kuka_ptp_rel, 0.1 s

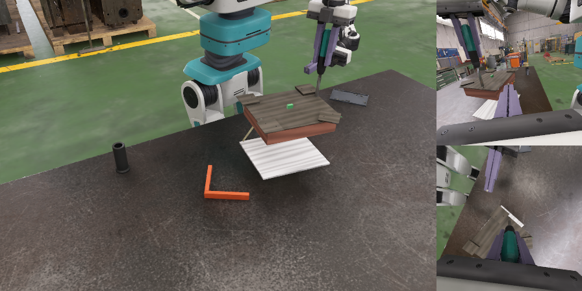R joints 112 18 -102 78 -71 93 -42, 511 -93 317, 1 -8 -100, 99 17 0, 27. L joints 40 52 -65 104 -34 42 -94, 399 11 214, 0 -99 -14, -100 0 0, 2. Torso joints 392. Base. Camera 1111 -1067 802, -60 54 -59, 67 74 0

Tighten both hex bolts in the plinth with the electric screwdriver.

R: GRIP(0.0)
L: GRIP(0.1)
